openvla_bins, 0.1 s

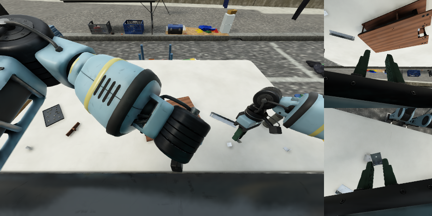R 345 132 529, -13 81 58, -89 16 -43, 20. L 69 55 394, 18 7 98, -92 -35 20, 34. Base. Camera 605, 0 -62 -78

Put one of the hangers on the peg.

113 124 124 116 136 140 22 129 128 132 128 129 129 78 128 128 128
